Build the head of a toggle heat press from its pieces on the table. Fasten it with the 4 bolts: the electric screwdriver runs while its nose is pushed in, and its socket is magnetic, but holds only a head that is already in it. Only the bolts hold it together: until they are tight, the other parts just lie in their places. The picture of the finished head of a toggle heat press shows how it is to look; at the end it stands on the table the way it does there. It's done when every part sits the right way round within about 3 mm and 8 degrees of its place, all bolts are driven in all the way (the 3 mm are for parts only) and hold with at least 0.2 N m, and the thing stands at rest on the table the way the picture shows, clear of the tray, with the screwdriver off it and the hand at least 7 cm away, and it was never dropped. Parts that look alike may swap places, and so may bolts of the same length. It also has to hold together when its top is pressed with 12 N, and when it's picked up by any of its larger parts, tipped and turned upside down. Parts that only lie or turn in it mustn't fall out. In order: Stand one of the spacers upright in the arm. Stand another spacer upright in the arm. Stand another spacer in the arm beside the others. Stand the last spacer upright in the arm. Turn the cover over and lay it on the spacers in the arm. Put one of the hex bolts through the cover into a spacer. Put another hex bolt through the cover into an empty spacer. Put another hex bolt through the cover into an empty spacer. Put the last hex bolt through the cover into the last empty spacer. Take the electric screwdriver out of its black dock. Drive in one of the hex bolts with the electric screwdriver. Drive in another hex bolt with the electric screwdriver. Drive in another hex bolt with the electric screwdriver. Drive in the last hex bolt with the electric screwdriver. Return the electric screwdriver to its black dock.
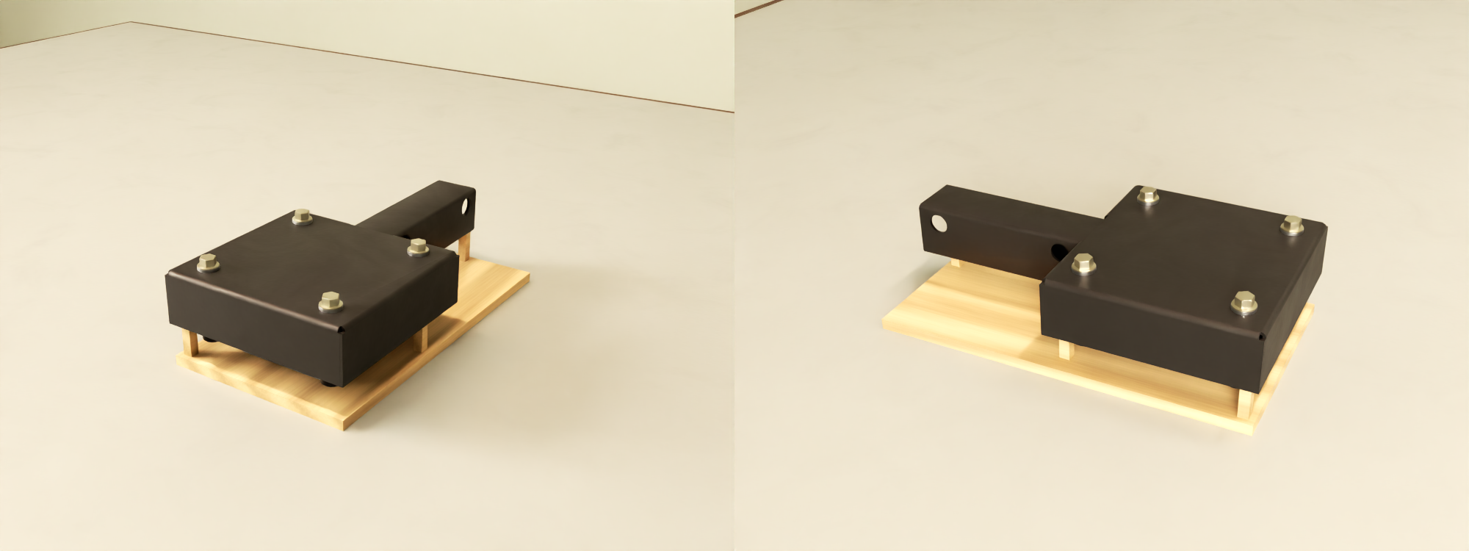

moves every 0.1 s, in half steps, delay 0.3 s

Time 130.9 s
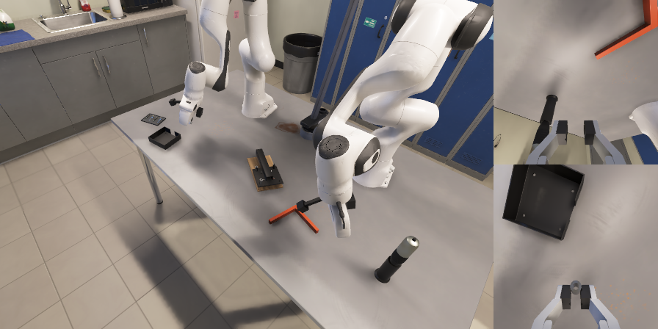C544 R435688514474596505519500598010e493551566 L574668365527596500501500600019e627550436

R589498445502490515500
R594496447502490515500
R597498447502490515500
R596498446501490517500
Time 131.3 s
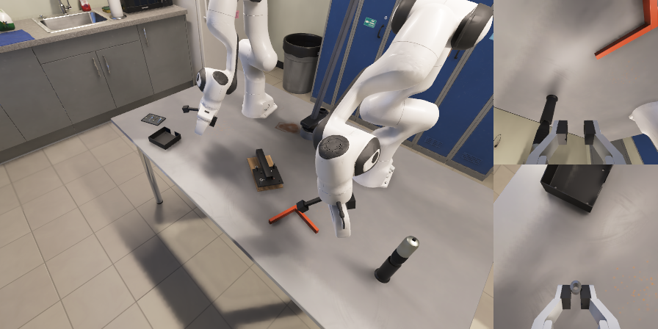C544 R451688499461592504512500599010e497552561 L574668365527596500501500600019e627550436

R593500446501490517500
R593500446500490516500
R594502444500490516500
R597500444500490516500
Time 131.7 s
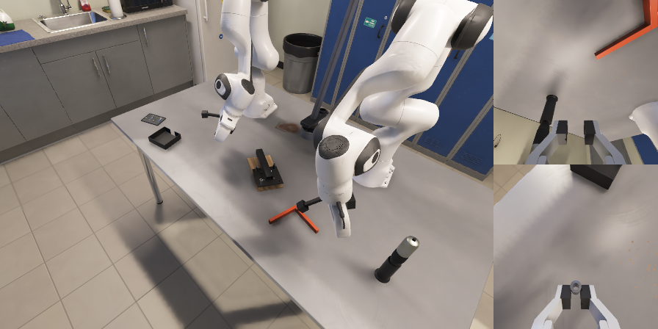C544 R471688488450586503505500600010e503552556 L574668365527596500501500600019e627550436

R598498445501490517500
R598496445498490517500
R597496447498492517500
R597496447498490517500
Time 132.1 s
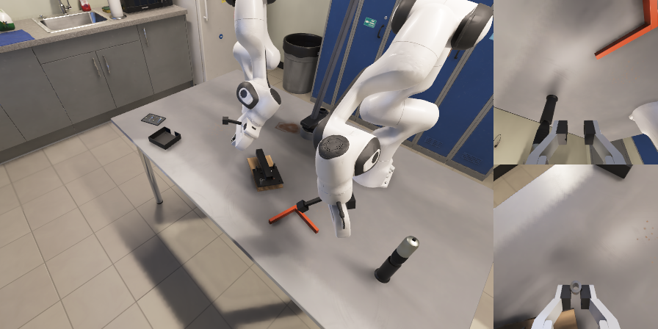C544 R491688476440580499498500600010e506554548 L574668365527596500501500600019e627550436

R596498448498490517500
R594502447497490519500
R593504443497490519500
R587510438497488519500
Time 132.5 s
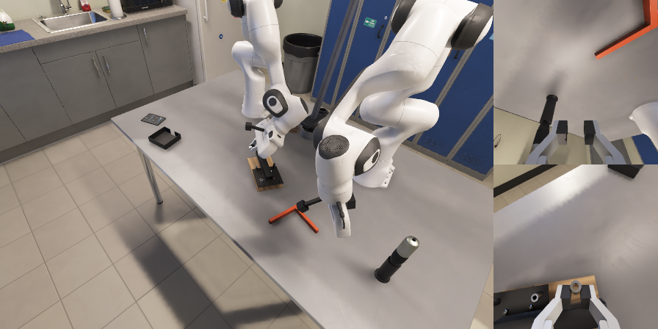C544 R512687464431572495492500600010e510560537 L574668365527596500501500600019e627550436

R582514431497488519500
R572520430497490519500e543574439
R561526434495490517500
R540526445495490514500
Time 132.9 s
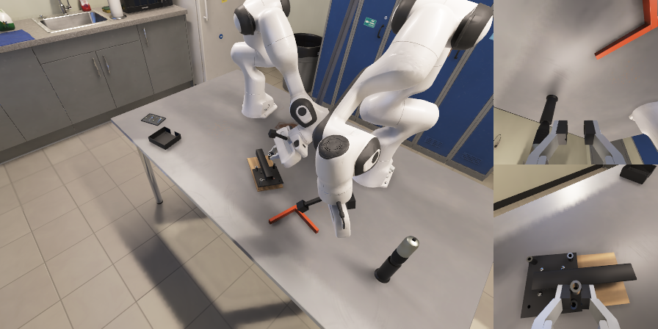C544 R531688452423563489485500599010e518570524 L574668365527596500501500600019e627550436

R527518460495492512500
R511510475
R502506489499496502500
hold
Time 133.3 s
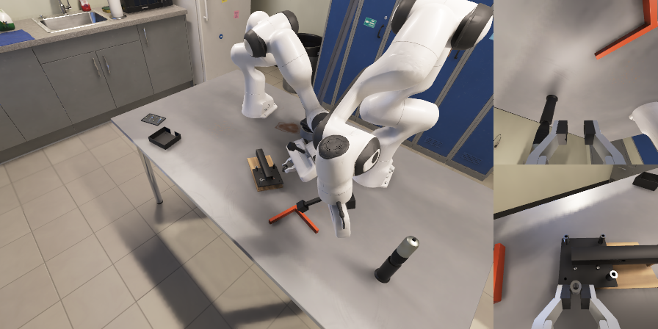C544 R545692439417553483480499598010e527585513 L574668365527596500501500600019e627550436

hold
hold
R498498499500502500500
hold
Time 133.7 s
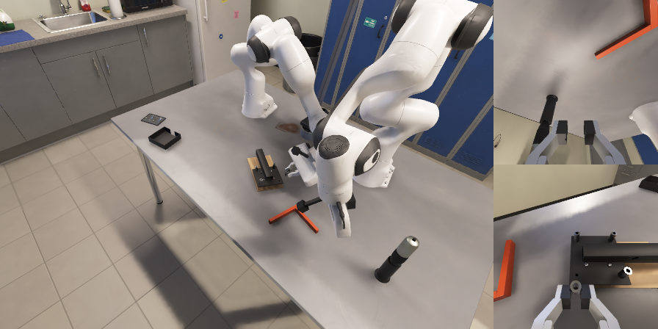C544 R546694436416550480477500597010e529588512 L574668365527596500501500600019e627550436

R500500500
hold
hold
hold
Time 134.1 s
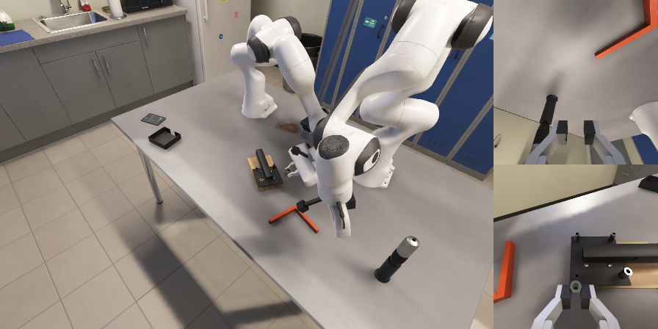C544 R546693436416550481478500598010e529588512 L574668365527596500501500600019e627550436

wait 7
R496502499
R487508497
R477514496
R471522496
R474522496
R481520497
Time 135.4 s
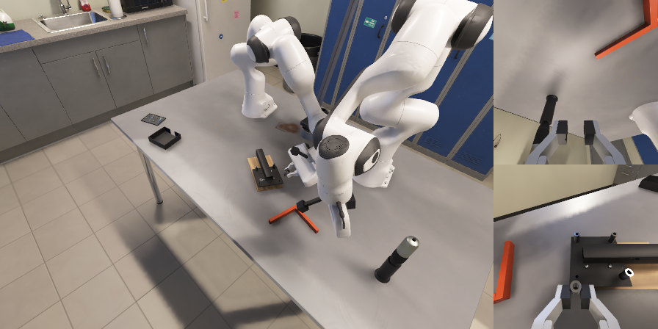C544 R545694436416550481478500597010e528588511 L574668365527596500501500600019e627550436

R491514498
hold
R500502500
R500502500
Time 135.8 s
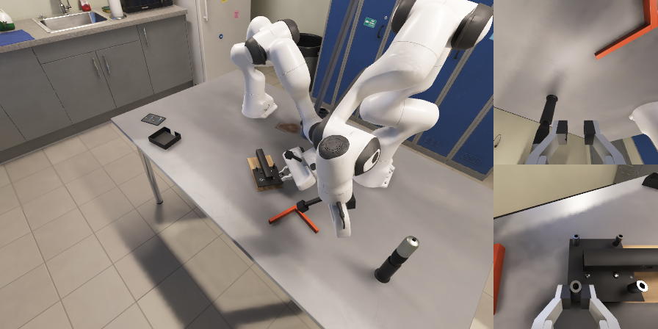C544 R540699435416550481478500598010e527590510 L574668365527596500501500600019e627550436

hold
hold
hold
hold
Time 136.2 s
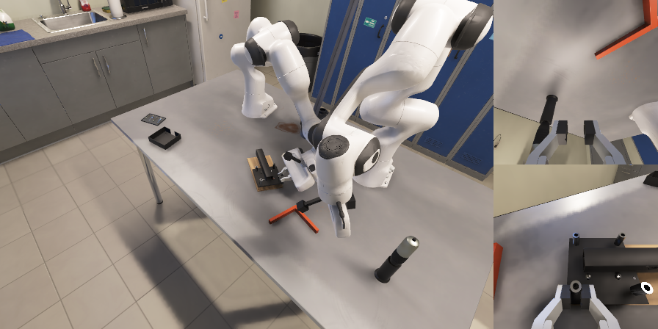C544 R540700435416550481478500597010e527591510 L574668365527596500501500600019e627550436

hold
hold
R502500501
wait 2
R500502500
hold
R500502500
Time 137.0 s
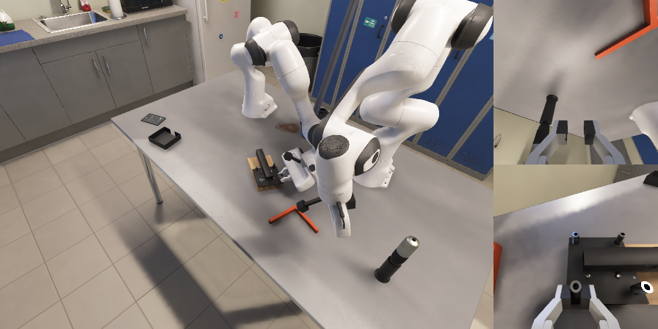C544 R540700435416550481478500597010e527591510 L574668365527596500501500600019e627550436

R500502500
hold
hold
hold
hold
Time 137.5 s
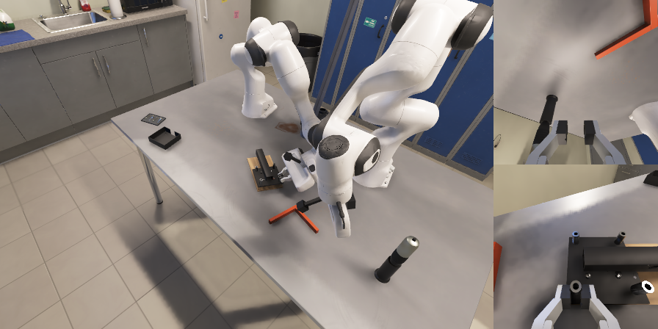C544 R540700435416550481478500598010e527591510 L574668365527596500501500600019e627550436

hold
hold
R500500500500500500514
R500500500500500500508
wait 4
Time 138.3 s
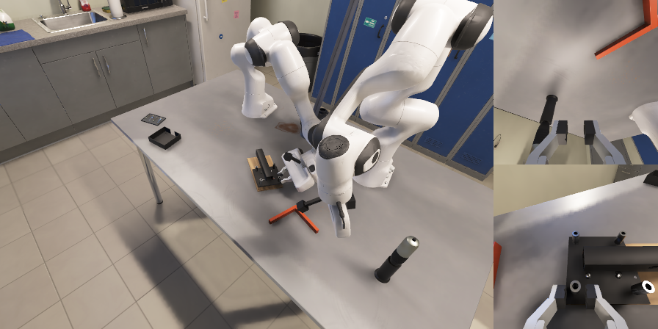C544 R540701435416550481478500597024e527591510 L574668365527596500501500600019e627550436

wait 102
R500498500500500500507
R500488500
R499474502
R485458508500508497500
R467450516501518493500
R446452525502528491500
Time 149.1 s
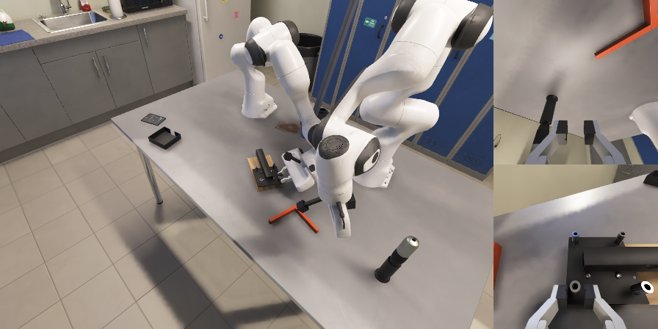C544 R540700435416550481478500597025e527590510 L574668365527596500501500600019e627550436

R436460534502534489500
R429474539501536487500
R427488537501538487500
R429498536499538486500
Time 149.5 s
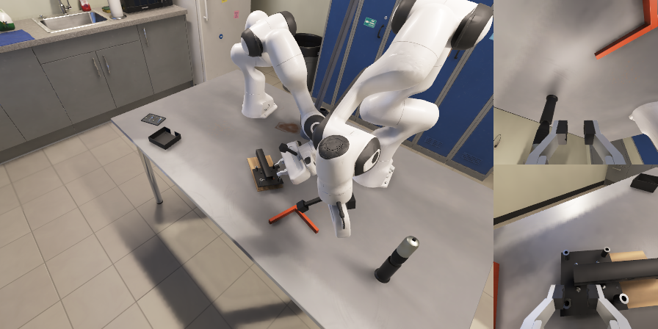C544 R534690438416554490488500599025e522583514 L574668365527596500501500600019e627550436

R430498534499538486500
R431498536499538486500e453482517
R431502536498538487500
R429502536496538486500
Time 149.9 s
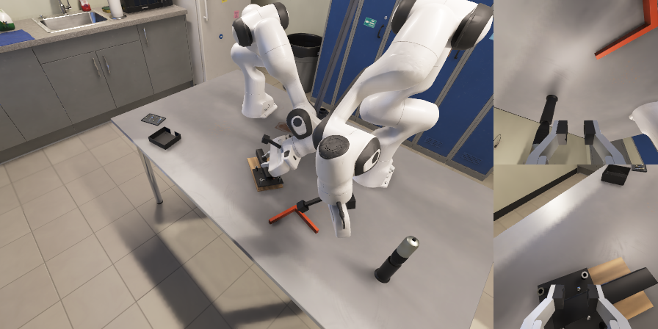C544 R519687446422561511515501599025e514576518 L574668365527596500501500600019e627550436

R431502536495536488500
R430498534494536489500
R434498533492536488500
R433498531492538488500
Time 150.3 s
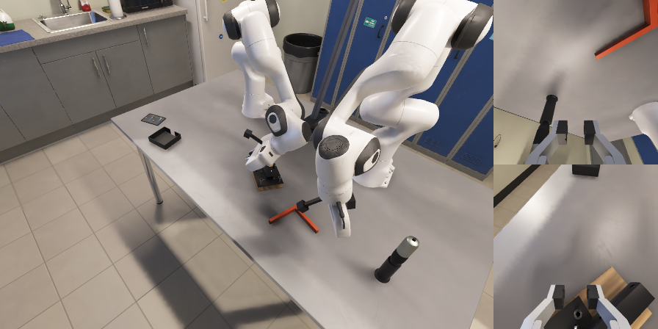C544 R505687454434569529540500591025e505573522 L574668365527596500501500600019e627550436

R433500534492536488500
R431502536492536491500
R430502534489536491500
R433504534489536491500
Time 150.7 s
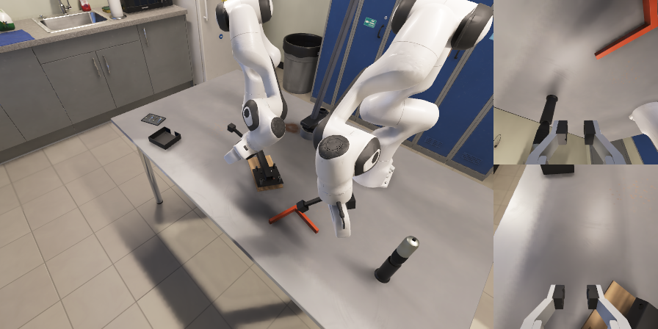C544 R490687461449576541563501577025e498569528 L574668365527596500501500600019e627550436

R433502534489536491500
R434502533488536492500
R430500532488536495500
R430500532488536495500
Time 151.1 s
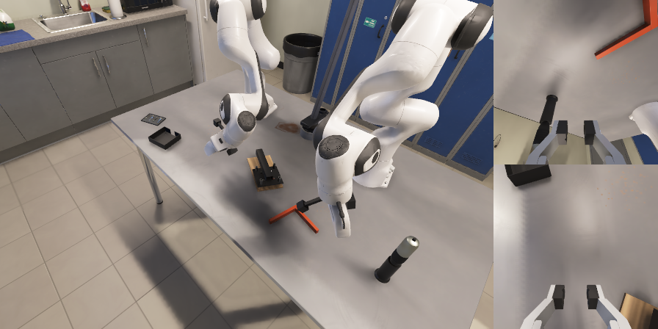C544 R476687468466582546581501558025e493565534 L574668365527596500501500600019e627550436

R433500531488536495500
R431498530487536497500
R431500530487536497500
R430500532487536497500
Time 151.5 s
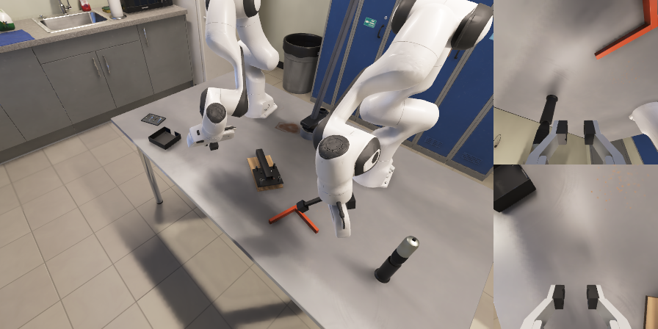C544 R461688475483587546594500535025e488564540 L574668365527596500501500600019e627550436

R428500533486534498500
R428498533486534501500
R431498533487536502500
R434500530487536502500
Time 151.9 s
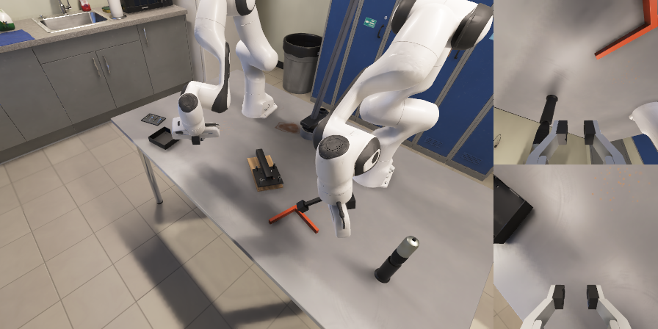C544 R447688482497591541600500508025e483563545 L574668365527596500501500600019e627550436

R433504531487536502500
R433508531486536504500
R431512530488534505500
R432518528488534505500
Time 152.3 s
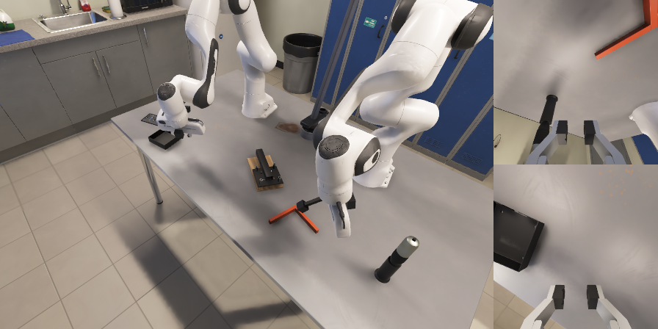C544 R432687488506595531598500482025e479562549 L574668365527596500501500600019e627550436

R437526530488532505500
R449524525490524505500
R467518516495516503500
R486510507497508503500
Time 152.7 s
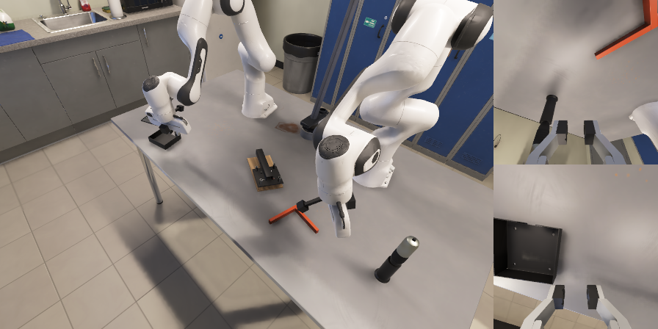C544 R418690495510597520590500457025e474564552 L574668365527596500501500600019e627550436

hold
R500500500
hold
hold
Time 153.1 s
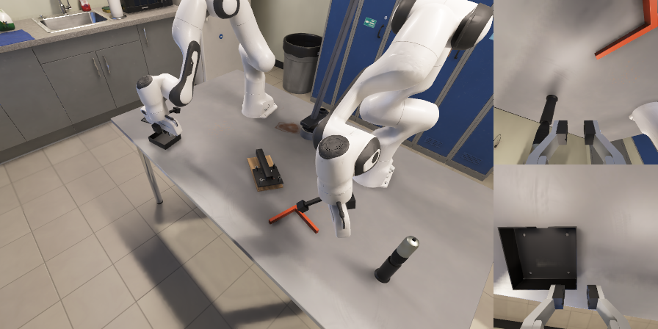C544 R410694499510598514584499445025e470566553 L574668365527596500501500600019e627550436

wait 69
R502504501
R506514505
R509528511e487508502
R511540515
R511546515
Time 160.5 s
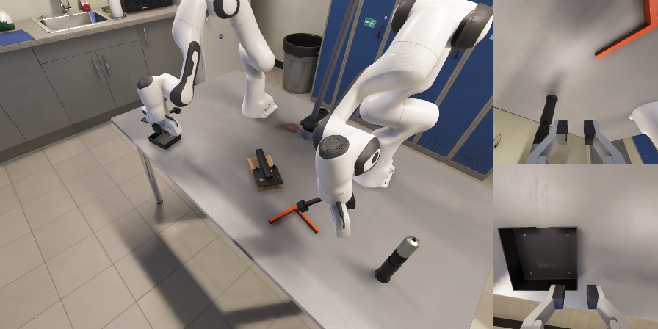C544 R410695499509599514584500445025e470566553 L574668365527596500501500600019e627550436

R509544508500498500500
R505538504
R502532501
R499524502
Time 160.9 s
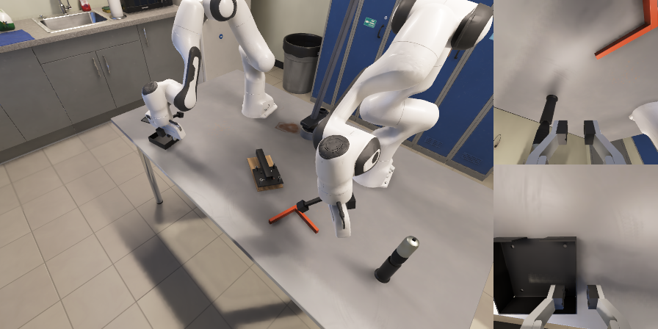C544 R413703501509599514584500445025e467568552 L574668365527596500501500600019e627550436

R499514502
hold
R501502498
R501500498500500500474
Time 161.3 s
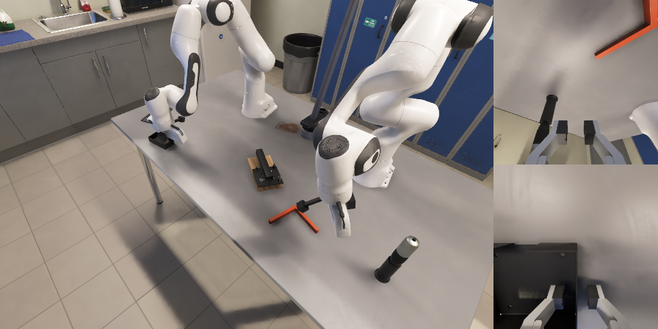C544 R413709502509599514584500446025e464572550 L574668365527596500501500600019e627550436

R500500500
hold
hold
hold
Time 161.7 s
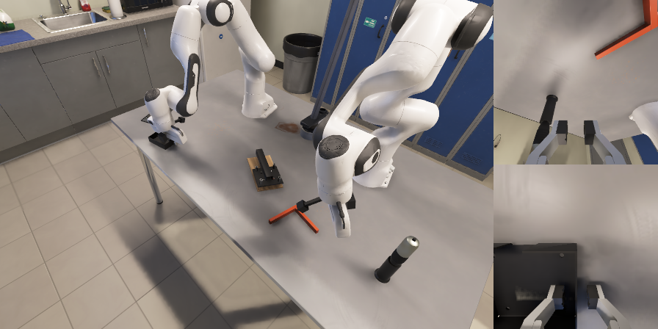C544 R413709502509599514584500446019e464572550 L574668365527596500501500600019e627550436

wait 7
R500496500 L496500505500500503535
R500482500 L487498515500500506500
R501464498501502498500 L475492529501502508500
R502440491504504498500 L458488545499504513500
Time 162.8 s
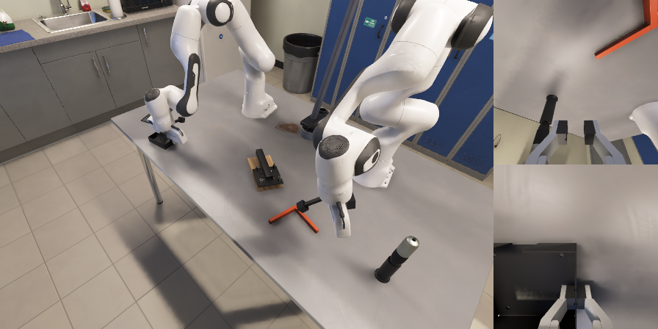C544 R413709502509599515584500446001e464572550 L574668365527596500501500600019e627550436

R510434485508508494500 L443486562500504518500
R521444479515516489500 L434482575500506521500
R534460474522522484500 L429480581501506523500
R536468468523524483500 L427482583501506523500
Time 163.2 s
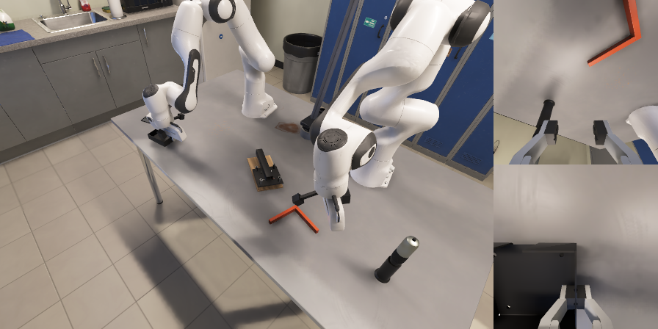C544 R413703501511598515583500445001e467569552 L568667370520598500502500600048e627549441

R535472467523524480500 L430484580503506524500e504498546
R535476467521524479500 L430482582503506524500
R536476468521524479500 L429480584503506524500
R536478468521524476500 L426480587503506524500
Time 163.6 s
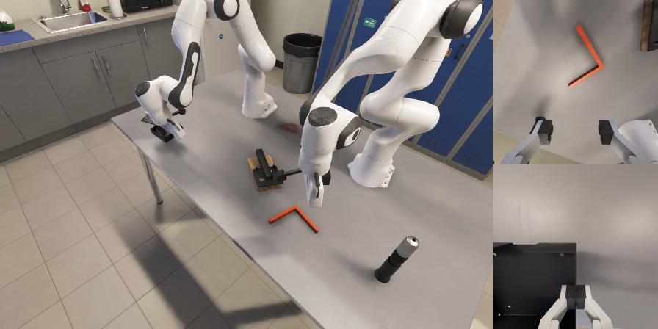C544 R419693496523594525574499433001e470568550 L554663387505600499506500600054e629548451

R536478468520524475500 L425482583503506524500
R536478468518524473500 L425482583503506524500
R539476465517524475500 L425480583504506525500
R537480466515524473500 L427480583504506525500
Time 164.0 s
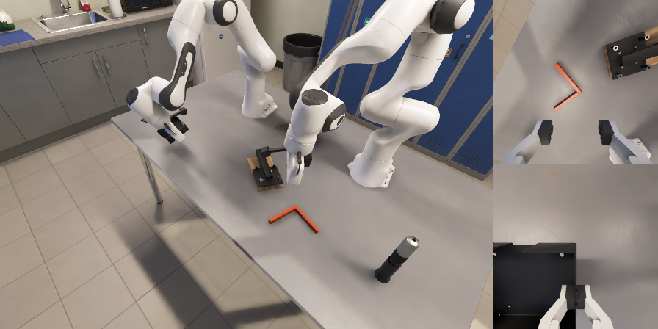C544 R427688490543585532561499420001e468572545 L539659405488599501510500599054e630548459

R537480464514524472500 L430482582504506522500
R535478467514526472500 L427484583504506522500
R535476467512526471500 L426484581504506525500
R536478468511524470500 L426484584506506524500
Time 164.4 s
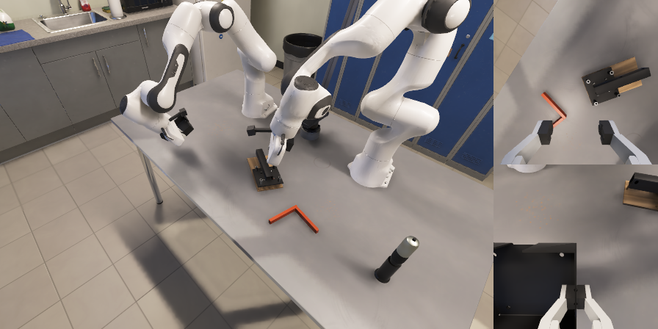C544 R435684483563571532545499411001e464578541 L523655422471596504514500599054e630548460

R537480466508524470500 L426480584506506524500
R536478465508526470500 L426482584506508524500
R533476465505526470500 L426482584506506524500
R533476465504526469500 L426482584506506524500
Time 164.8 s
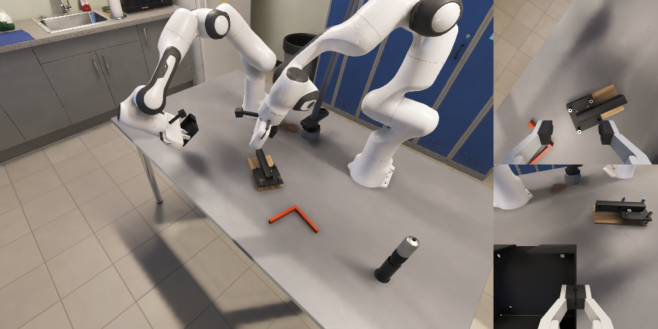C544 R443679476581554524528500404001e460584540 L508651440456589508518500598054e625549457

R533476465504526469500 L430482582506506524500
R532476464504526469500 L434484575504506522500
R532476464501526469500 L442486563504506520500
R532476464498526469500 L456490544504504514500
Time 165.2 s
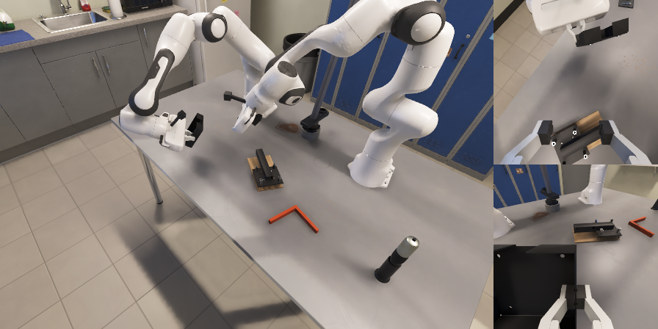C544 R450674468593534509510499400001e457587540 L492647458443581514523500597054e616551451

R533476465497526470500 L473494527503502508500
R533478465497526470500
R529480470497522473500
R524486476497516479500
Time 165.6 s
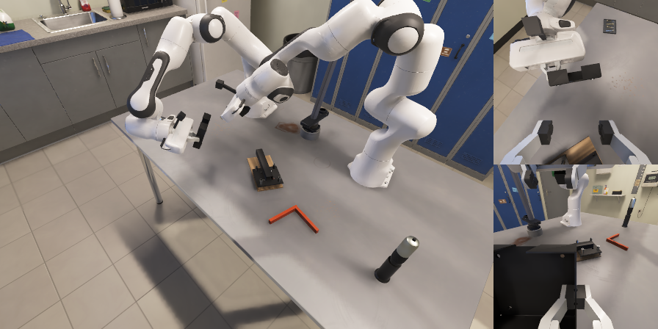C544 R457669460599513491491500400001e456588541 L481644471433572518526500596054e606555448

R513490485498512487500
hold
hold
R498500499501500498500 L499500502
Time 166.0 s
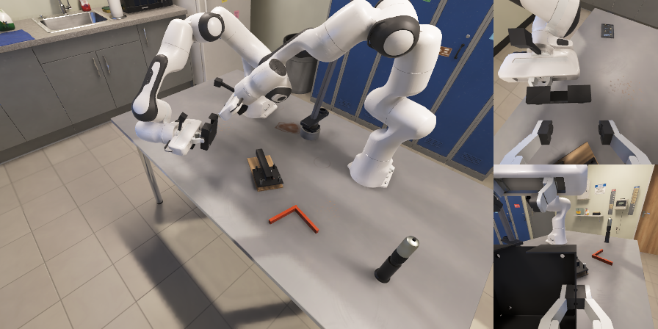C544 R463665454597495476476500403001e455588543 L480644472432571519527500596054e605555448

R500500500
hold
R500498500
hold
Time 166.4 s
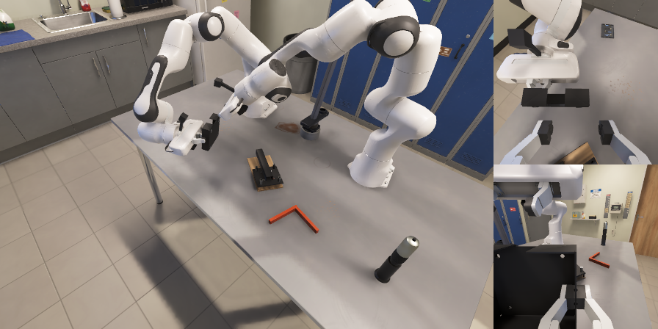C544 R464664453596492474474500404001e455588543 L480644472432571519527500596054e605556448

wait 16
L497502500
L489506504500500503500
L478512507
L470518510500502503500
